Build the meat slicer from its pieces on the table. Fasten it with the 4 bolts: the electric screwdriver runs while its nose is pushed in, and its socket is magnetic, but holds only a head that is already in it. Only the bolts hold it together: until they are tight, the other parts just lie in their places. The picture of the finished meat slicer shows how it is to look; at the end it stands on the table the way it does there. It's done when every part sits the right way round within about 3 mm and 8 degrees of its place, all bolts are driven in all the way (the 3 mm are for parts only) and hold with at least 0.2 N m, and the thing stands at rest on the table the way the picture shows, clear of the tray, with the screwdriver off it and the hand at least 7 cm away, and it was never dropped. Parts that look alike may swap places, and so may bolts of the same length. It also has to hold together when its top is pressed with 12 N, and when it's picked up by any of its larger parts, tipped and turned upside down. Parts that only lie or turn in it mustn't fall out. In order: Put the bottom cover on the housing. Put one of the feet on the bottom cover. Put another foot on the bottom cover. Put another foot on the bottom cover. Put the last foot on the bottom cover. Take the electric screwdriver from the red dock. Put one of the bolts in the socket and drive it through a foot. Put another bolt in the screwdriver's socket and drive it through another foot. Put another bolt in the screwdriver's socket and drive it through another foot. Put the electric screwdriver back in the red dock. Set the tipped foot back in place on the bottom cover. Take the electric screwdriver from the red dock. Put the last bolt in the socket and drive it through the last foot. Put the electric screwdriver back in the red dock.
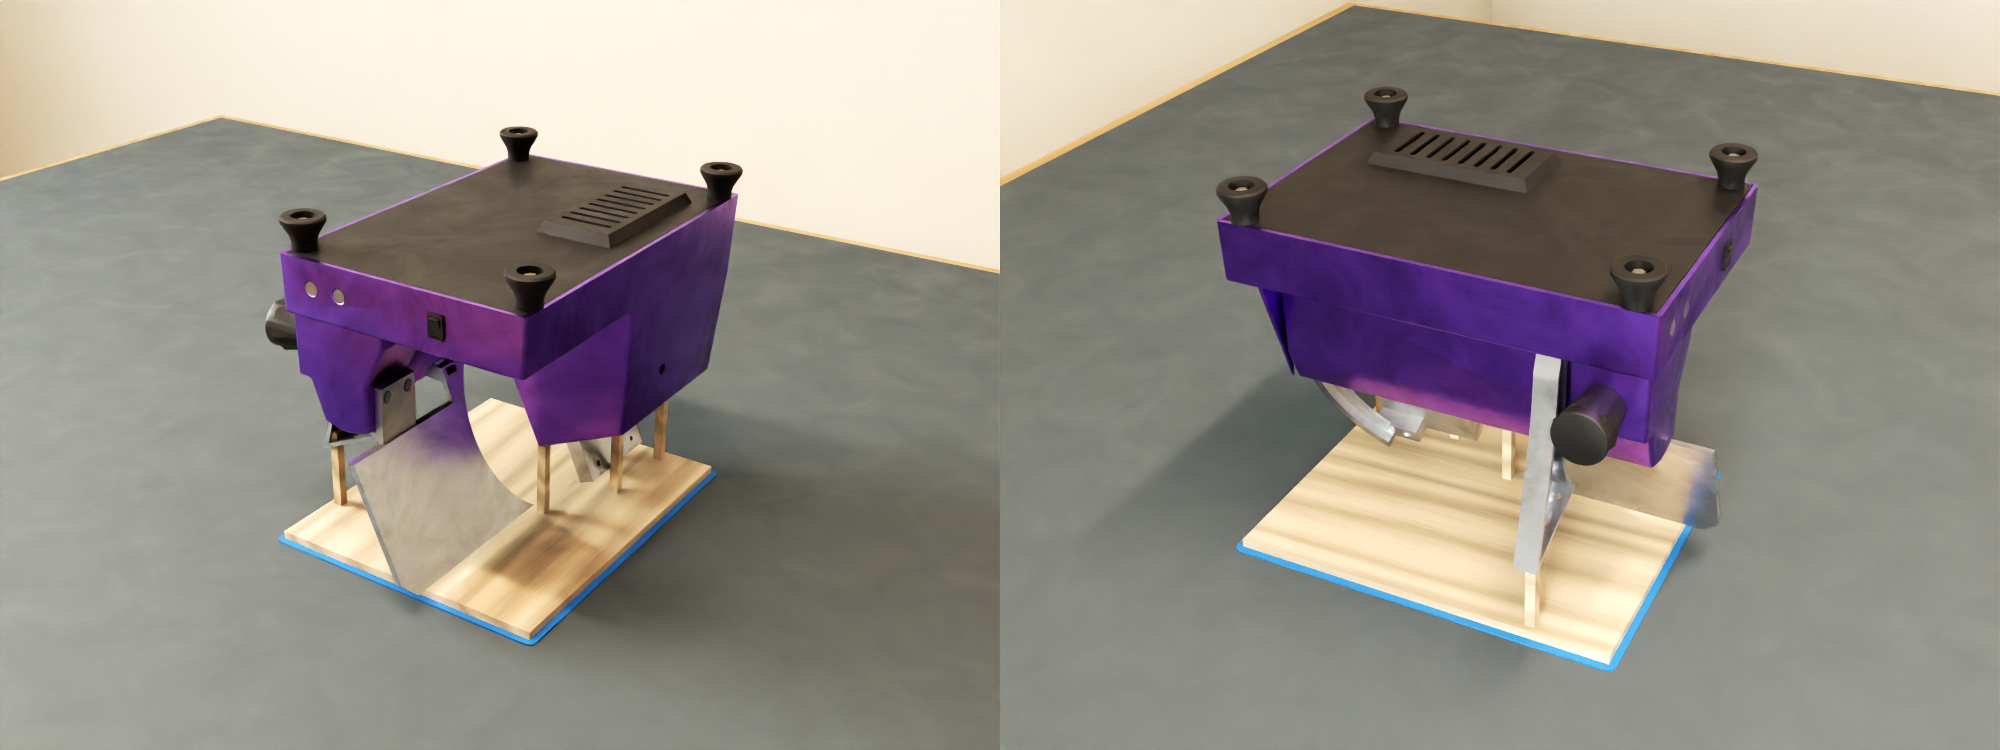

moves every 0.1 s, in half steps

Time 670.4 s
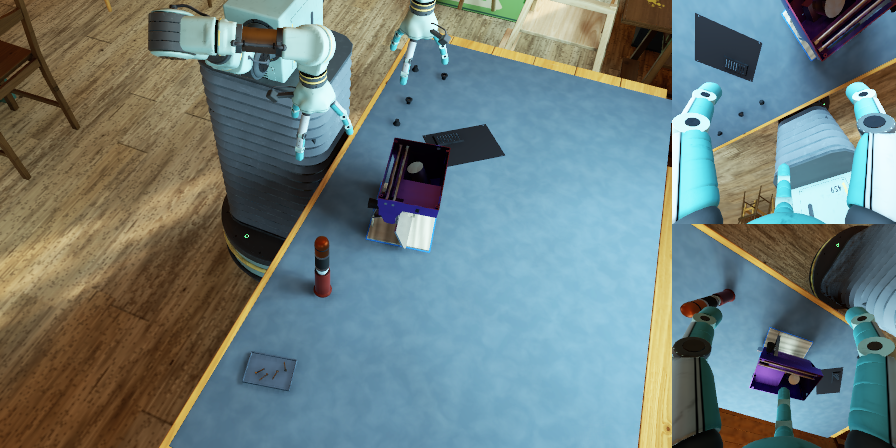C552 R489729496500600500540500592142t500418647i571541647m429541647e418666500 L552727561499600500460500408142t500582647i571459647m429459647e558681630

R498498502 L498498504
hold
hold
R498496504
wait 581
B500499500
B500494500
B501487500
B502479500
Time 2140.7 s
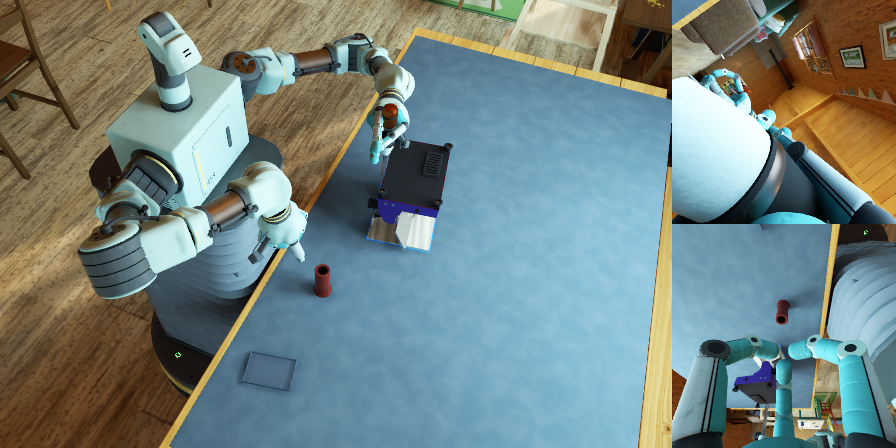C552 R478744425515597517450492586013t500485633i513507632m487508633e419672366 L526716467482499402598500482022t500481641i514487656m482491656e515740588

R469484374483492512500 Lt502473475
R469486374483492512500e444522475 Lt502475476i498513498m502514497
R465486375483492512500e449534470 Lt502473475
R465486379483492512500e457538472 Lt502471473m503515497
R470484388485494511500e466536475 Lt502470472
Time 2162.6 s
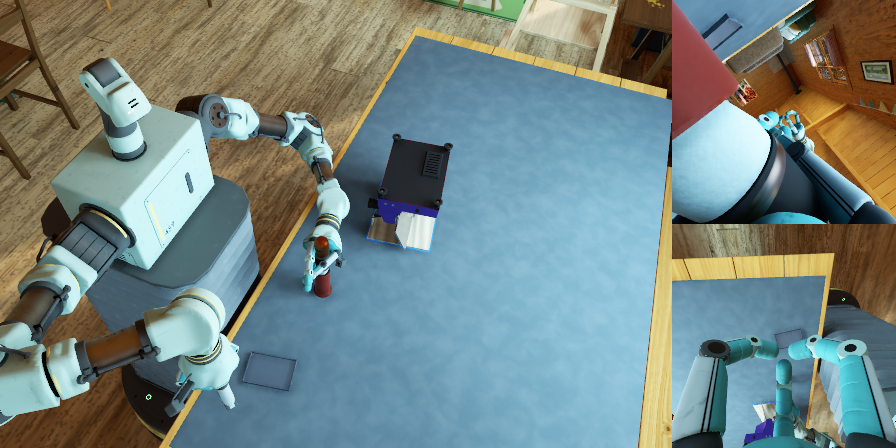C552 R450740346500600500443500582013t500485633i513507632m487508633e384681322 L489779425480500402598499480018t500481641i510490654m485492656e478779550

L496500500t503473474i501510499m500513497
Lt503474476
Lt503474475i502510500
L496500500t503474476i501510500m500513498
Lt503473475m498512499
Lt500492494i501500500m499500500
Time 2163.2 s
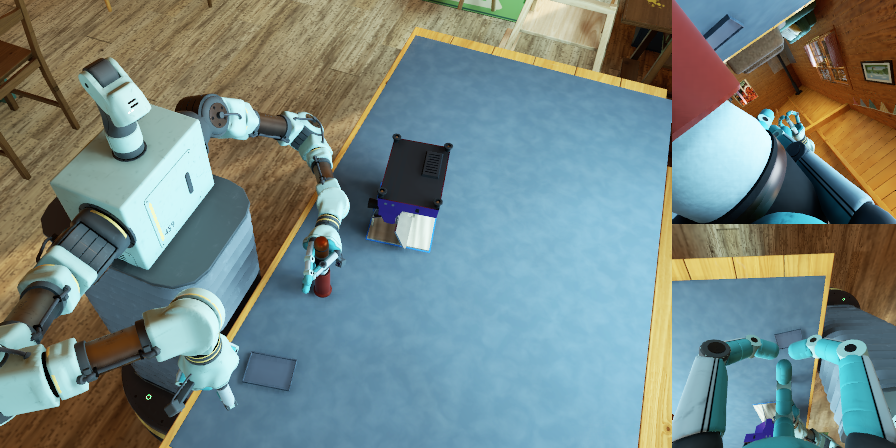C552 R450740346500600500443500582013t500485633i513507632m487508633e384681322 L489779425480500402598499480022t500483642i516485657m485492655e478778550

Lt500508504i510496501m490494502
Lt500540514i529488499m470484500
Lt500570511i540482495m457478496
Lt500584497i547478489m458478491
Li534485489m469482490
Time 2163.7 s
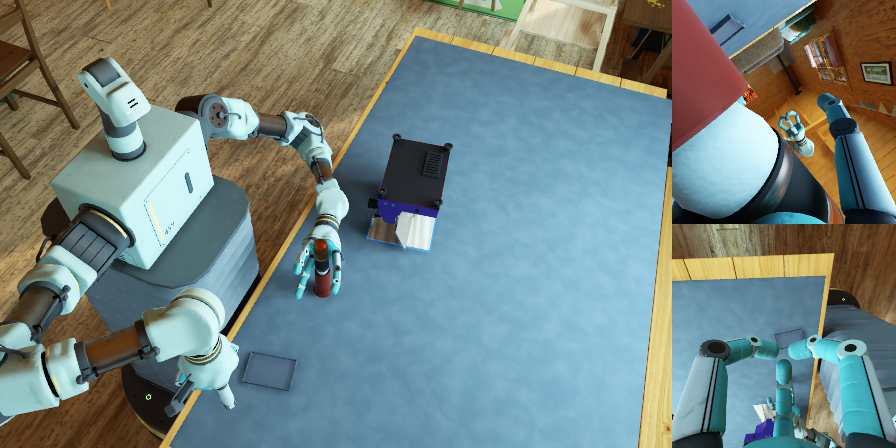C552 R450740346500600500443500582013t500485633i513507632m487508633e384681322 L488780425481500402598500481118t500565653i558464652m442466652e478779550

Lm482490493
hold
hold
Lt500501499
Lt500501500
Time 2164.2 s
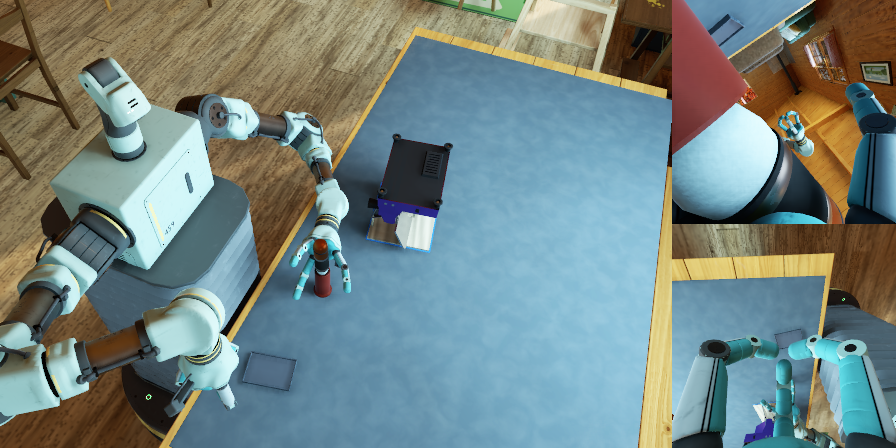C552 R450740346500600500443500582013t500485633i513507632m487508633e384681322 L488780425481500402598500481142t500582646i571459647m429459647e478779550

hold
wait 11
L498498502
L499498506
L499498514
L501496530
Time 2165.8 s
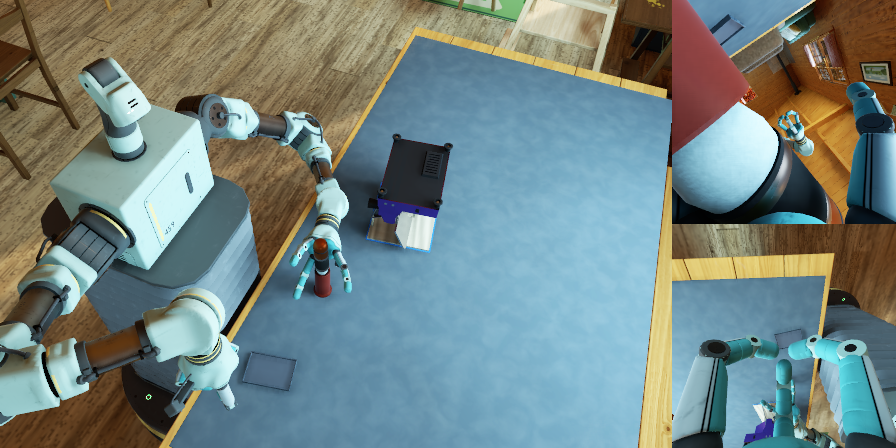C552 R450740346500600500443500582013t500485633i513507632m487508633e384681322 L488780425481500402598500481142t500583647i571459647m429459647e477779550

L504492550
L510486571
L516478587
L519470599
L517460599
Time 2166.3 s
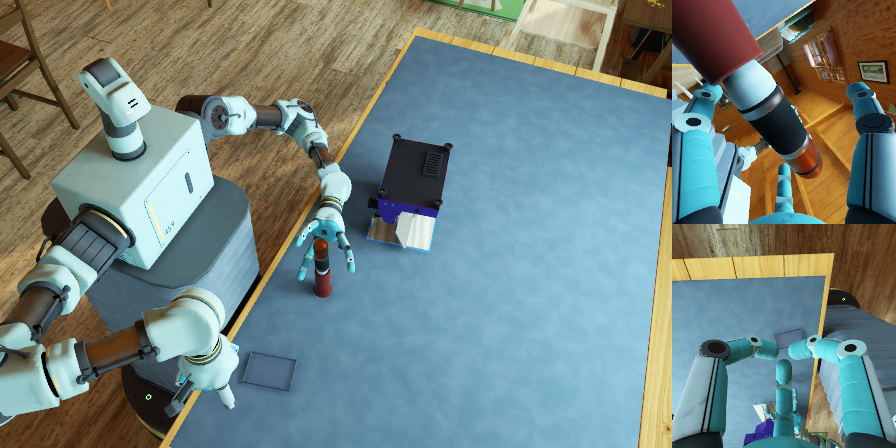C552 R450740346500600500443500582013t500485633i513507632m487508633e384681322 L491777439481500402598500481142t500582647i571459647m429459647e472773561

L514446589
L510428571
L504408550
L501392532
L500382518
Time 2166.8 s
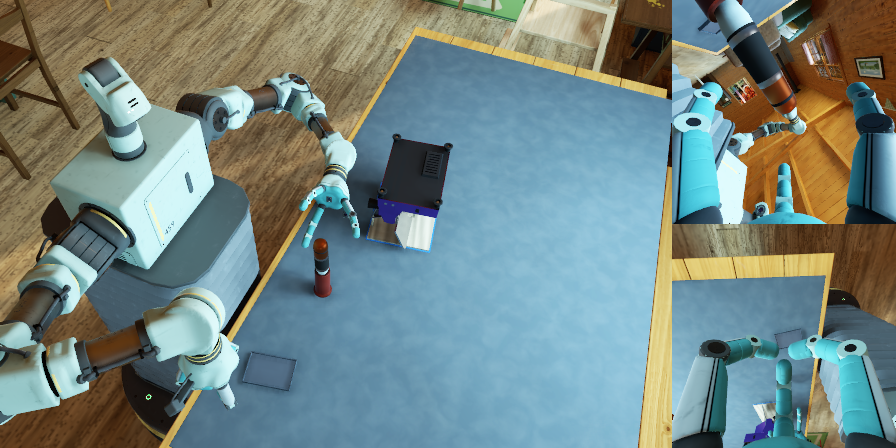C552 R450740346500600500443500582013t500485633i513507632m487508633e384681322 L493762453481500402598500481142t500582647i571459647m429459647e469760572

L499376510
L499376508
L499382508
L499394506
L498412504
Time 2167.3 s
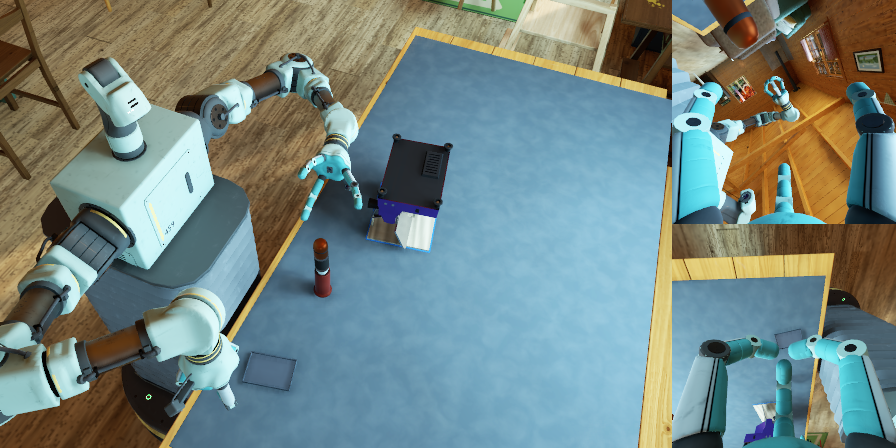C552 R450740346500600500443500582013t500485633i513507632m487508633e384681322 L494741455481500402598500481142t500582647i571459647m429459647e473746575

L498434502
L500456502
hold
hold
hold
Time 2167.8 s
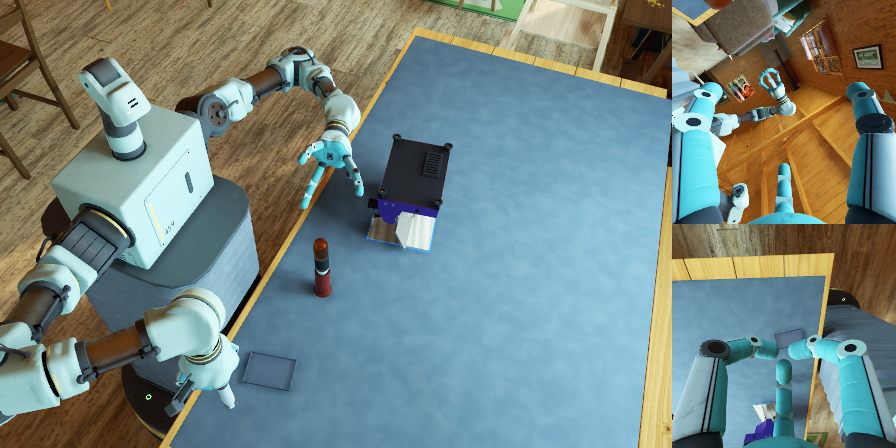C552 R450740346500600500443500582013t500485633i513507632m487508633e384681322 L494730455481500402598500481142t500582647i571459647m429459647e474742576

hold
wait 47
L496494500
L496488498
L494476497
L491460493
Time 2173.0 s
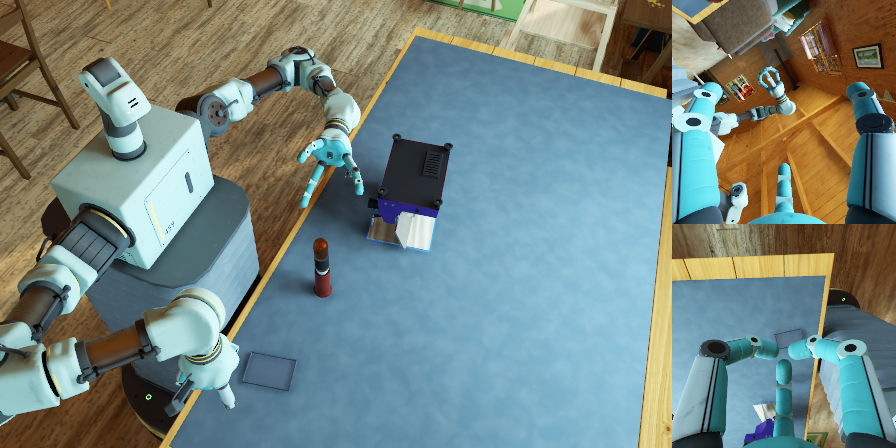C552 R450740346500600500443500582013t500485633i513507632m487508633e384681322 L494728455481500402598500481142t500582647i571459647m429459647e475742575

L491446489
L491436487
L491434487
L493446491
L495460492
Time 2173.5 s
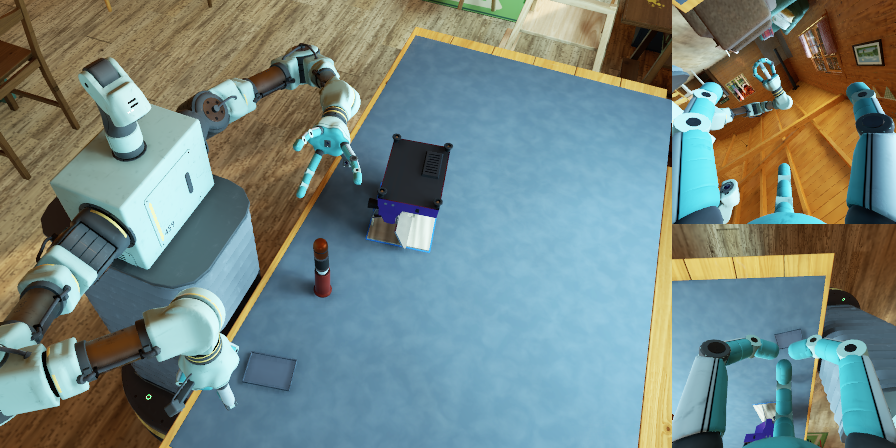C552 R450740346500600500443500582013t500485633i513507632m487508633e384681322 L492717452481500402598500481142t500582647i571459647m429459647e479738573

hold
hold
hold
hold
hold
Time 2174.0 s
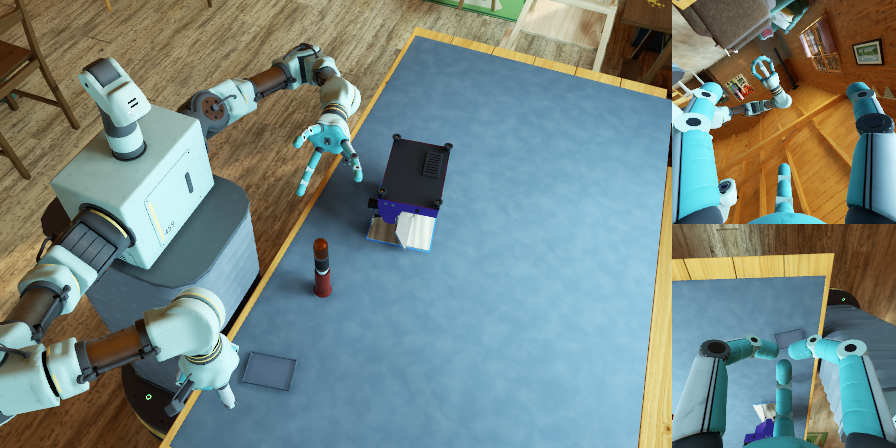C552 R450740346500600500443500582013t500485633i513507632m487508633e384681322 L492715452481500402598500481142t500582647i571459647m429459647e480737572

hold
hold
hold
hold
hold
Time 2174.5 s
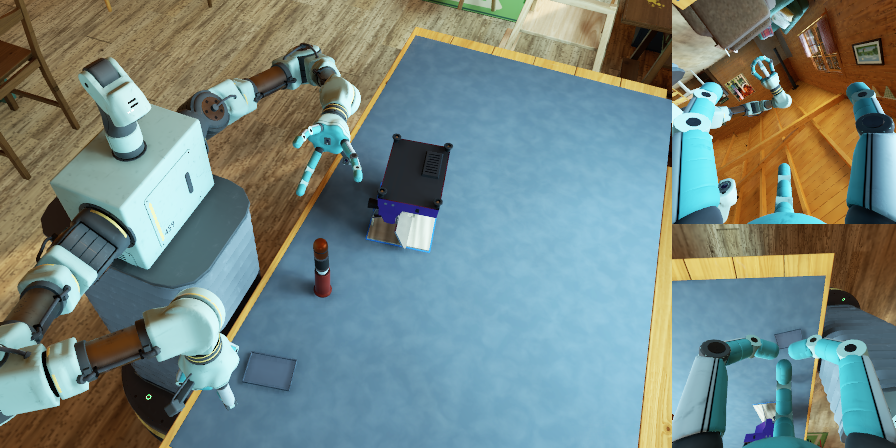C552 R450740346500600500443500582013t500485633i513507632m487508633e384681322 L492715452481500402598500481142t500582647i571459647m429459647e480737572

done
